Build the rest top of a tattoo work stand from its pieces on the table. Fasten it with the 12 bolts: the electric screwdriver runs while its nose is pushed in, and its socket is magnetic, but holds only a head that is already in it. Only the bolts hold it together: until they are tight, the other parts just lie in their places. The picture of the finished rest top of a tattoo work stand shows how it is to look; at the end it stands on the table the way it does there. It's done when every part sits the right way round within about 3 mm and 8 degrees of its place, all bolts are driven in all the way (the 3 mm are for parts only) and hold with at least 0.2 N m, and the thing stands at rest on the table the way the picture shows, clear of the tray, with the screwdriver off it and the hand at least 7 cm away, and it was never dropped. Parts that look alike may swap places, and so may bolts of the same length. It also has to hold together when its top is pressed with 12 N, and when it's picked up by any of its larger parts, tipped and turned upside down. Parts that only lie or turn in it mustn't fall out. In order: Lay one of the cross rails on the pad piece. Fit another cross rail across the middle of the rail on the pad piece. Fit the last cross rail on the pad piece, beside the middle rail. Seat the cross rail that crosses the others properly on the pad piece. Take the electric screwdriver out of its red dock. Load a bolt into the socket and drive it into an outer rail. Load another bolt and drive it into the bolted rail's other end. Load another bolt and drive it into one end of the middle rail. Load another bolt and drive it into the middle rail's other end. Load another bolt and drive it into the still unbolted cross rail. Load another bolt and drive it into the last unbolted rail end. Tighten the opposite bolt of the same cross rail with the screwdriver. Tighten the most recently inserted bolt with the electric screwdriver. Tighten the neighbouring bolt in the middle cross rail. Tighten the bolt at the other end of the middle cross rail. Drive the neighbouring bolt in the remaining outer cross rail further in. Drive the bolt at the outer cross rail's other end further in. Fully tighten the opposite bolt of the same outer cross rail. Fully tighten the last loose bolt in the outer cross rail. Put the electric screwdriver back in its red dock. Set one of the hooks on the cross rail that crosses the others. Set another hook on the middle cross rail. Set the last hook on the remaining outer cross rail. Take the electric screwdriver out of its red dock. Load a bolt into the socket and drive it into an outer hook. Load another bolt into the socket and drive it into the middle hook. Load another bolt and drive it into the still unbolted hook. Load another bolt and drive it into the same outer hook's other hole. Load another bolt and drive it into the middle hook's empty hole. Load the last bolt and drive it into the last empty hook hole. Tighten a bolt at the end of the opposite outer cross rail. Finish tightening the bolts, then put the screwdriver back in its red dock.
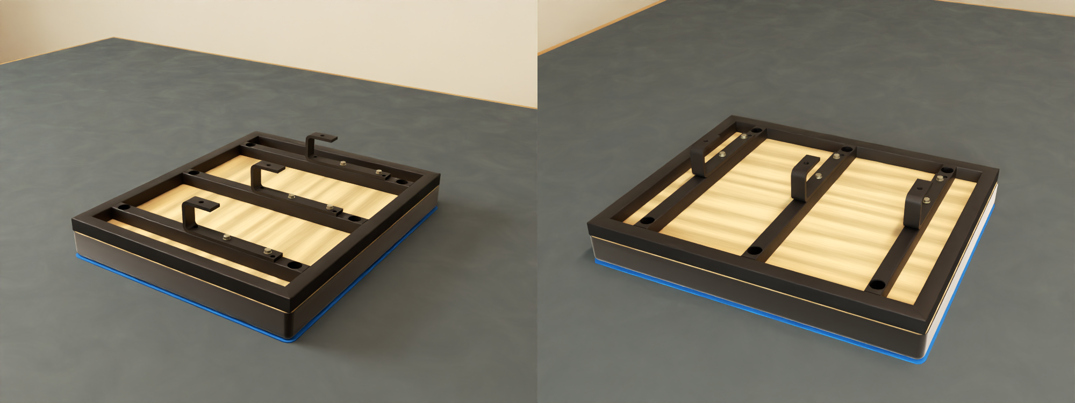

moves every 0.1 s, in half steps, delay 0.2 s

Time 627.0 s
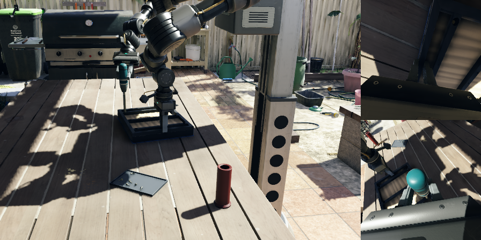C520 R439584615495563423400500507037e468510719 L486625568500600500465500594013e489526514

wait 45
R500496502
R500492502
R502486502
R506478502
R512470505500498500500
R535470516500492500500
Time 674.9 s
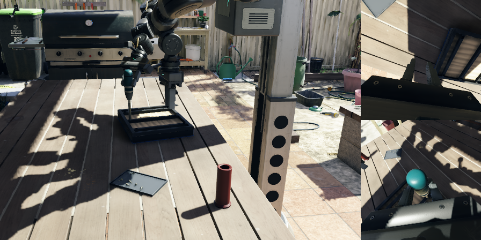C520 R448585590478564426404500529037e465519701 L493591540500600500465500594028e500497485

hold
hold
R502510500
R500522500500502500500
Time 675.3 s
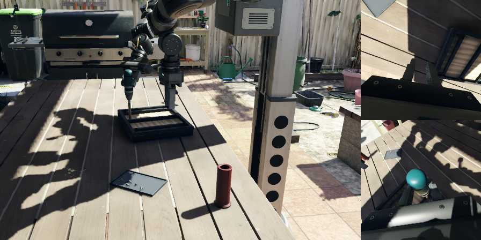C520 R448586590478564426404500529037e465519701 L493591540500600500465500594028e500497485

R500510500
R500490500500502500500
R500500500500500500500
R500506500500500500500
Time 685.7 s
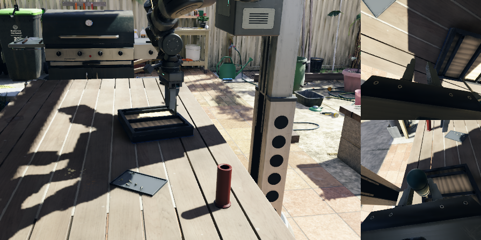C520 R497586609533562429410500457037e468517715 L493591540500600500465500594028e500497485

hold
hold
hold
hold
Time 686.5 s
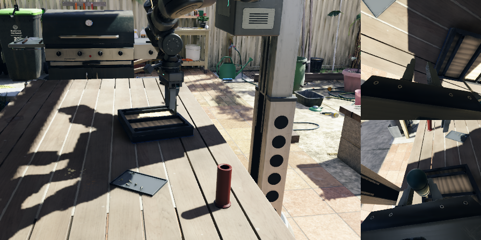C520 R497586609536562430411500454037e467516714 L493591540500600500465500594028e500497485

R500496500
hold
hold
hold
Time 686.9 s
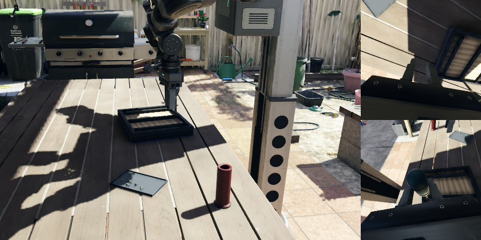C520 R497585609538562432413500452037e467515713 L493591540500600500465500594028e500497485

R500504500
R500516500
hold
R502496502500502500500
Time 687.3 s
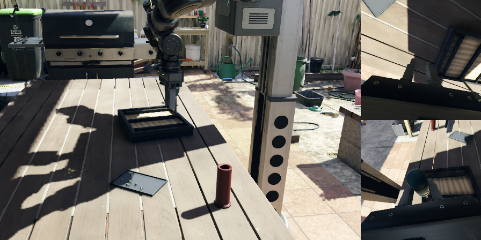C520 R497586609538562432413500452037e467516713 L493591540500600500465500594028e500497485

R502486502
R500490502500502500500
hold
hold
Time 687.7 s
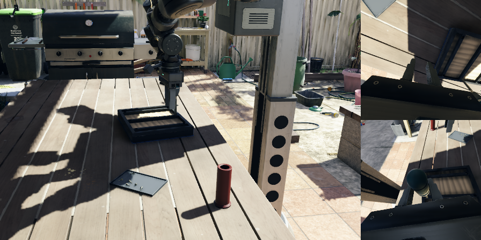C520 R497585609537563431412500452037e467516714 L493591540500600500465500594028e500497485

hold
hold
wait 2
R500506500500502500500
R500518502
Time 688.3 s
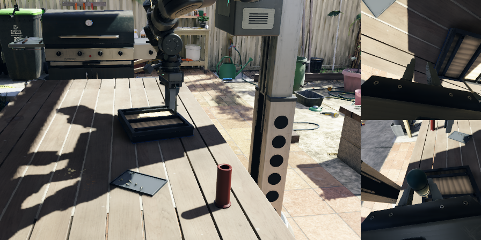C520 R497585609537562431412500453037e467515714 L493591540500600500465500594028e500497485

R502514502500502500500
R500496502
R500486500502502500500
Re496488498
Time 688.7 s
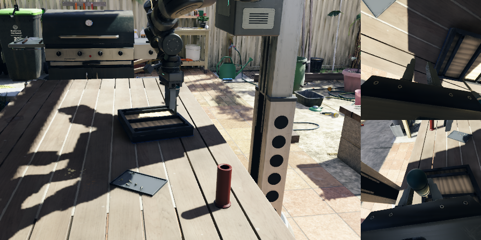C520 R497586609536562430411499454037e468517714 L493591540500600500465500594028e500497485

R500492500500502500500
hold
hold
hold
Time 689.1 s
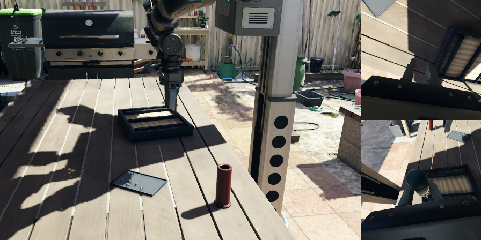C520 R497585609535563430411500455037e467516714 L493591540500600500465500594028e500497485

hold
hold
R502504500
R502518502500502500500
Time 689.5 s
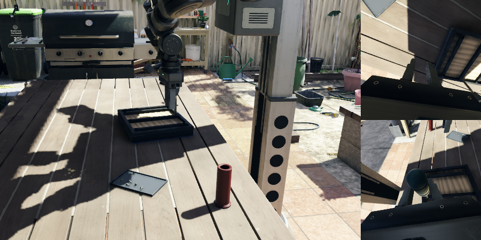C520 R497585609535562430411500455037e468516715 L493591540500600500465500594028e500497485

R500514502
R500494502
R500486500500502500500
R500490500
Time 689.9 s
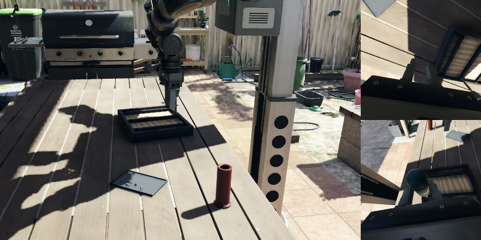C520 R497586609534562430410499456037e468517715 L493591540500600500465500594028e500497485

R500492500500502500500
hold
hold
hold
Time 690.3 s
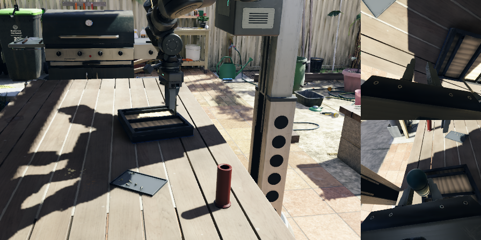C520 R497585609533563429410499457037e468516715 L493591540500600500465500594028e500497485

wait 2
R500506500
R500520500
R502514500500502498500
R500492500
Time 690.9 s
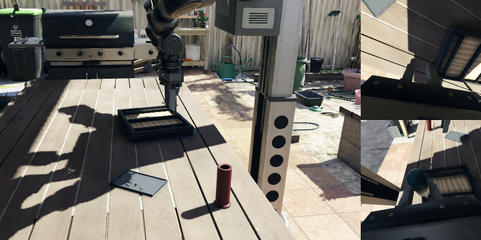C520 R497586609534562429410500457037e468517715 L493591540500600500465500594028e500497485

R500486500500502500500
R502490500500502500500
hold
hold
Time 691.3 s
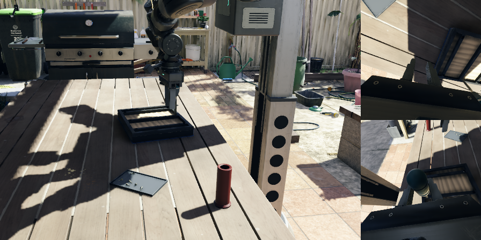C520 R497586609533562429409500458037e468517715 L493591540500600500465500594028e500497485

hold
hold
hold
hold
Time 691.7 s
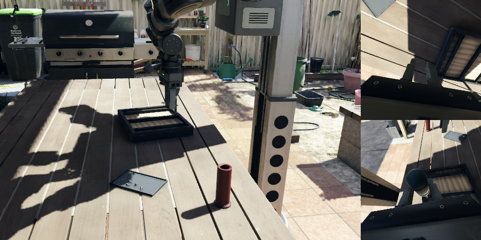C520 R497585609532562429409500458037e468517716 L493591540500600500465500594028e500497485

R500506500
R500518502500502500500
hold
R500496500500502500500
R500498500500500500500
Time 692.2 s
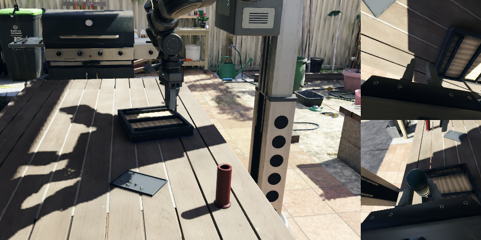C520 R497587609532562429409500459037e469518716 L493591540500600500465500594028e500497485

hold
hold
hold
hold
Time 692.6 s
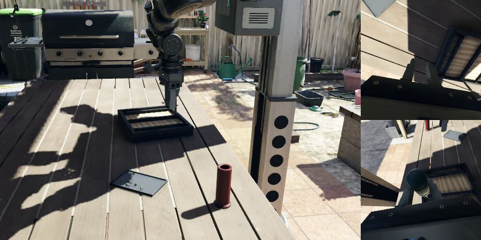C520 R497586609532562429409500459037e469518716 L493591540500600500465500594028e500497485

hold
R500500500500496500500
R500494500500486500500
R502490502500482500500
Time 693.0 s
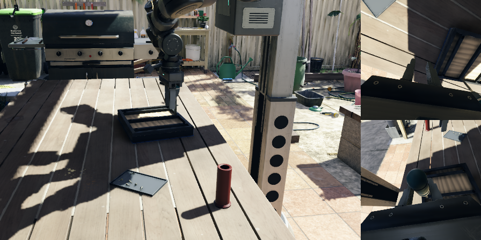C520 R497586609532562429409500459037e469518716 L493591540500600500465500594028e500497485

hold
hold
hold
R500498500
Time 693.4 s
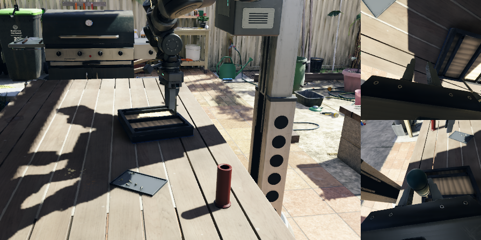C520 R497585609538562432413500451037e467515714 L492591540500600500465500594028e500497485

hold
hold
hold
R500502502
